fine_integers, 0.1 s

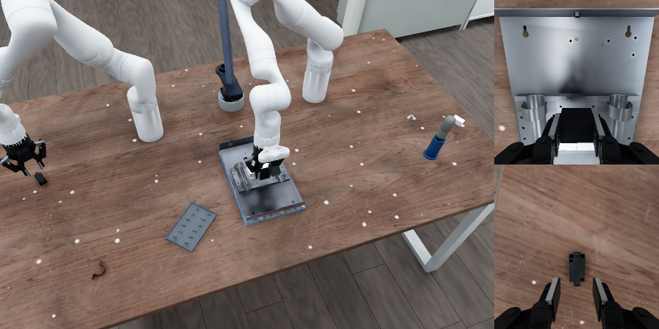R 163 -716 78, 0 0 -100, -38 93 0, 37. L 415 -20 82, 0 0 -100, -1 -100 0, 33. Camera 1131 -337 1096, -58 21 -78, 32 95 1
16297,-71560,7754,6038,-30803,67,3729,41495,-2005,8206,31387,-230,-8,3287

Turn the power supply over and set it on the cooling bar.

16297,-71560,7454,6037,-30808,69,3729,41496,-2005,7906,31385,-232,-14,33
